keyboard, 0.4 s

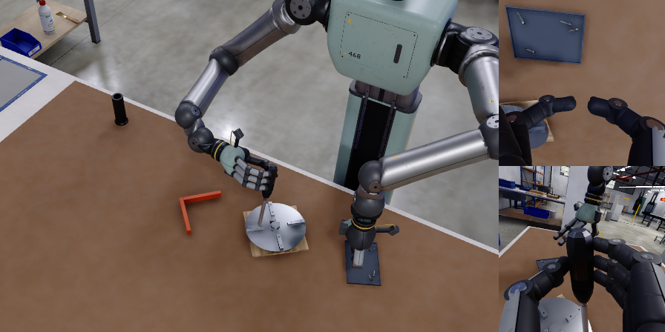R 79 1237 1120, 82 2 -58, -54 -30 -78, 23, tips 0 -21 145, 23 19 146, 0 19 146, -23 18 147. L 309 1337 930, 0 100 1, -5 1 -100, 12, tips 0 16 129, 23 -103 129, 0 -14 130, -23 -102 129. Base. Camera 1477, 2 73 68, 100 -2 0

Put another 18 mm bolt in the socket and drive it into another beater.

R> a44 f11 s13 i11 e1 l7 x15 L> d20 f9 w24 e34
